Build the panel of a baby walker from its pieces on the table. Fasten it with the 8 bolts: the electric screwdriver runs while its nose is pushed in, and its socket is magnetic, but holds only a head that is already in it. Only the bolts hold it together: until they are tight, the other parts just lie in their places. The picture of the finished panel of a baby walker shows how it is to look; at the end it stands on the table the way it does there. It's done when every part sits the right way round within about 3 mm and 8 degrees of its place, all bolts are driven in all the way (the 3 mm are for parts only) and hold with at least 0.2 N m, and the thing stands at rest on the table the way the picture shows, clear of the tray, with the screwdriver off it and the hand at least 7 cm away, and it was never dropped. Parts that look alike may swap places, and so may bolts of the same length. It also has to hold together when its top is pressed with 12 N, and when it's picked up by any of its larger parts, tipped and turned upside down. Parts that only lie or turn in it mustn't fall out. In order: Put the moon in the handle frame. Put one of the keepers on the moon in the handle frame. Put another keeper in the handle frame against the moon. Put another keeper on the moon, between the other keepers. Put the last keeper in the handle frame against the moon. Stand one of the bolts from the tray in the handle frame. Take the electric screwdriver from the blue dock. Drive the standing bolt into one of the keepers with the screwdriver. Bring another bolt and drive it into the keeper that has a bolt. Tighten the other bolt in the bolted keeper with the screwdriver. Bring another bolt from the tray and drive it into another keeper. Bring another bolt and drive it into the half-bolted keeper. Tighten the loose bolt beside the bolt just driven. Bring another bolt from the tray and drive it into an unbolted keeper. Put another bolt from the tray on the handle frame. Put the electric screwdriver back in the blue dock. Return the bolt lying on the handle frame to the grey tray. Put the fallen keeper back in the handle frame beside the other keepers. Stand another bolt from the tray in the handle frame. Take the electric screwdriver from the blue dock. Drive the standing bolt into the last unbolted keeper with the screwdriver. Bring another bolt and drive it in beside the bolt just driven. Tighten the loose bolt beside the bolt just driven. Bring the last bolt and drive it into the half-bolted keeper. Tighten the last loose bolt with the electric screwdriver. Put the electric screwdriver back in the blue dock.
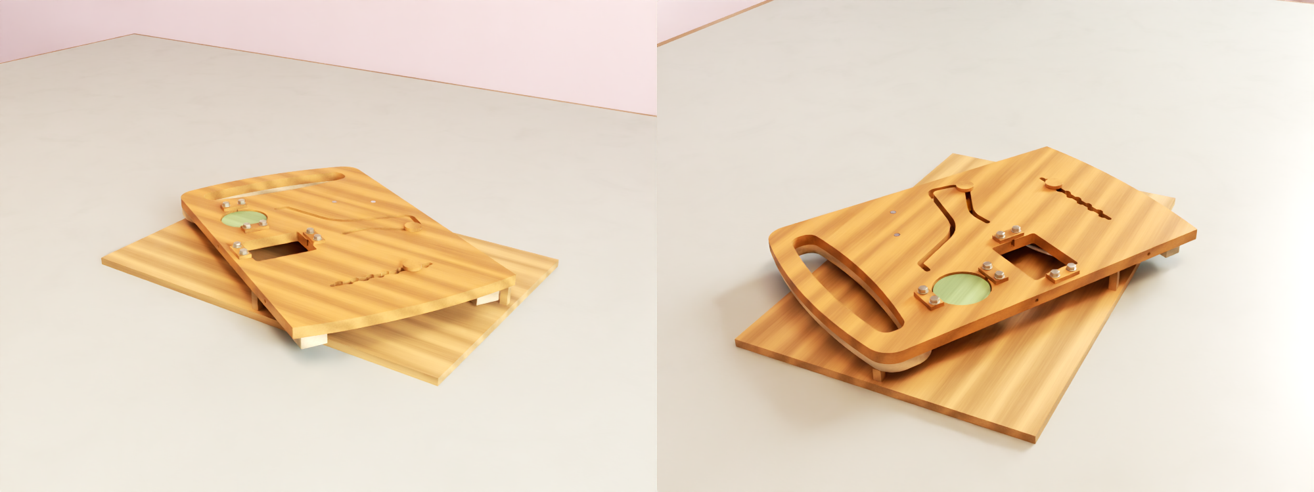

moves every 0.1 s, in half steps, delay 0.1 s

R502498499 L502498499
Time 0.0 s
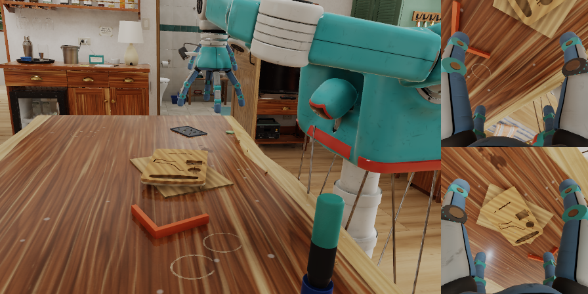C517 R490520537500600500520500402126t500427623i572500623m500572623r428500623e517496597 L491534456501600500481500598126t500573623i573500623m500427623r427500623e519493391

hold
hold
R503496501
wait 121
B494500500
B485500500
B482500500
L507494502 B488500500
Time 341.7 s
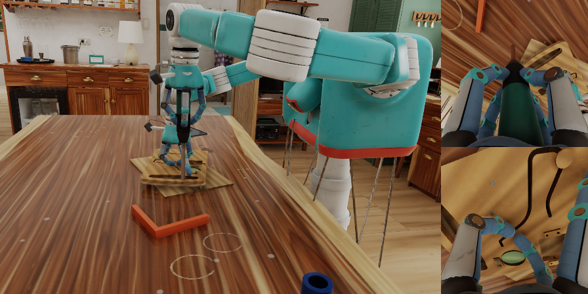C517 R466588494500600500588500548005t500491611i593500611m500509611r404500609e493534561 L476543448499600505401500486020t500517622i517500622m500483622r482500622e518498386

R502462552500492500500 L492496566t502476485i464495473m508537471r535498469
R503470579500486500500 L492496583t502476485i465495473m508537471r535498469
R504480596500484500500 L490494592t502476485i465495473m508537471r535498469
R505486597500482500500 L488494590t502476485i464495473m508537471r535498469
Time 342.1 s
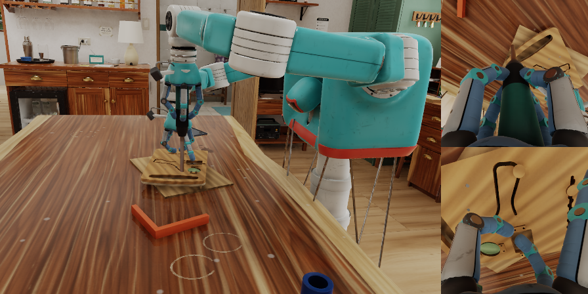C517 R466582507500600500584500554007t500490611i593500611m500510611r404500609e492531572 L473543463500600505401500486020t500517622i517500622m500483622r482500622e511498396

R502488596502480499500 L486498591t502476485i464495473m508537471r535498469
R504492594502478499500 L485502589t502476485i464495473m508537471r535498469
R502496594500478500500e525498582 L488504580t502476485i465495473m508537471r535498469
R502498594500480500500 L491504568t502476485i465495473m508537471r535498469
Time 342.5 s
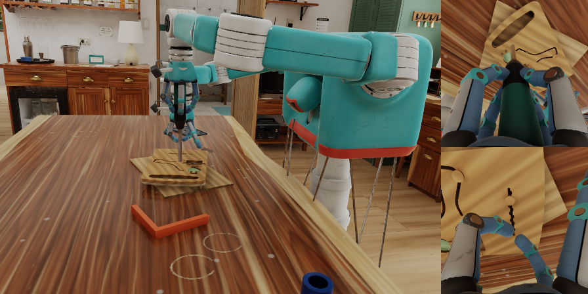C517 R467580528500600501575500567007t500490611i593500611m500510611r404500609e495529592 L470544483500600505401500486020t500517622i517500622m500483622r482500622e505498415

R502498596502480499500 L495504548t502476485i464495473m508537471r535498469
R503496598502478499500 L497500528t502476485i464495473m508537471r535498469
R502498596502478499500 L500498513t502476485i464495473m508537471r535498469
R500498597501478497500 Lt502476485i465495473m508537471r535498469
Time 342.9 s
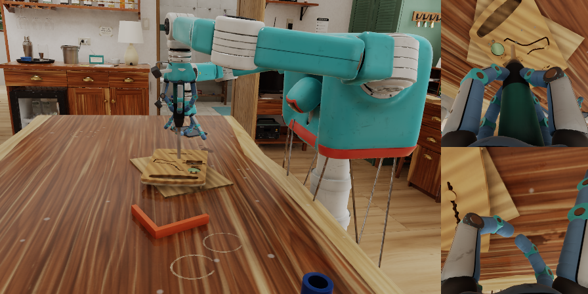C517 R467580552500600501561499579007t500490611i593500611m500510611r404500609e504526614 L468545492499600505401500486020t500517622i517500622m500483622r482500622e503499426

R500498597499478498500 Lt502476485i465495473m508537471r535498469
R500496597500478500500 Lt502476485i464495473m508537471r535498469
R503494598502478499500 Lt502476485i464495473m508537471r535498469
R502494596502480499500 Lt502476485i464495473m508537471r535498469
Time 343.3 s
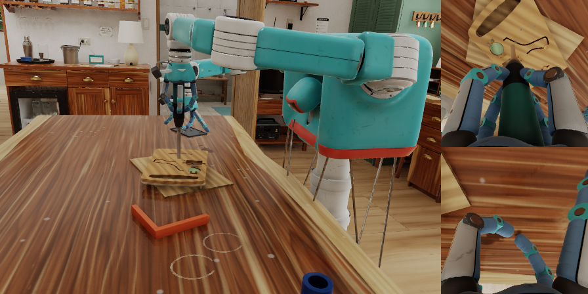C517 R467580571500600501549499587007t500490611i593500611m500510611r404500609e512522624 L468545492499600505401500486020t500517622i517500622m500483622r482500622e503499426

R502496594500480500500 Lt502476485i465495473m508537471r535498469
R501496592500478500500 Lt502476485i465495473m508537471r535498469
R502496594500478500500 Lt502476485i464495473m508537471r535498469
R500498597500478500500 Lt502476485i464495473m508537471r535498469
